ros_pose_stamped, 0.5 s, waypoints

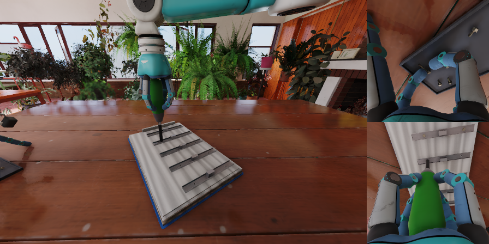R 495 -106 142, 1 -1 -100, -71 -71 0, 27, tips 0 -21 122, 20 0 122, 0 20 122, -21 0 122. L 601 351 2, 0 0 -100, -60 -80 0, 11, tips 0 12 111, 90 0 114, 0 -12 111, -96 0 109. Base. Head -24 25. Camera 161 -37 244, 83 -36 -42, -40 -92 0
right_pose: {position: {x: 0.4952, y: -0.1060, z: 0.1420}, orientation: {x: 0.924, y: -0.382, z: 0.008, w: 0.003}}
right_gripper: {position: 0.0269}
right_thumb: {thumb_x: 0.0000, thumb_y: -0.0208, thumb_z: 0.1219}
right_index: {index_x: 0.0201, index_y: 0.0000, index_z: 0.1221}
right_middle: {middle_x: 0.0000, middle_y: 0.0195, middle_z: 0.1224}
right_ring: {ring_x: -0.0206, ring_y: 0.0000, ring_z: 0.1220}
left_pose: {position: {x: 0.6005, y: 0.3511, z: 0.0022}, orientation: {x: -0.950, y: 0.313, z: 0.000, w: 0.002}}
left_gripper: {position: 0.0106}
left_thumb: {thumb_x: 0.0000, thumb_y: 0.0119, thumb_z: 0.1110}
left_index: {index_x: 0.0902, index_y: 0.0000, index_z: 0.1136}
left_middle: {middle_x: 0.0000, middle_y: -0.0121, middle_z: 0.1108}
left_ring: {ring_x: -0.0962, ring_y: 0.0000, ring_z: 0.1086}
base: {forward: 0.0000, left: 0.0000, turn_left: 0.000}
head: {pan: -0.415, tilt: 0.437}

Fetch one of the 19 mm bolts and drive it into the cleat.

right_pose: {position: {x: 0.4954, y: -0.1062, z: 0.1382}, orientation: {x: 0.925, y: -0.379, z: 0.008, w: 0.003}}
right_gripper: {position: 0.0128}
right_thumb: {thumb_x: 0.0000, thumb_y: 0.0082, thumb_z: 0.1020}
right_index: {index_x: -0.0199, index_y: 0.0050, index_z: 0.0881}
right_middle: {middle_x: 0.0020, middle_y: -0.0225, middle_z: 0.0884}
right_ring: {ring_x: 0.0173, ring_y: 0.0060, ring_z: 0.0920}
left_pose: {position: {x: 0.5988, y: 0.3489, z: -0.0004}, orientation: {x: -0.950, y: 0.313, z: 0.002, w: -0.001}}
left_gripper: {position: 0.0125}
left_thumb: {thumb_x: 0.0000, thumb_y: 0.0114, thumb_z: 0.1113}
left_index: {index_x: 0.0939, index_y: 0.0000, index_z: 0.1102}
left_middle: {middle_x: 0.0000, middle_y: -0.0129, middle_z: 0.1126}
left_ring: {ring_x: -0.0960, ring_y: 0.0000, ring_z: 0.1091}
base: {forward: -0.0001, left: 0.0000, turn_left: 0.000}
head: {pan: -0.417, tilt: 0.437}
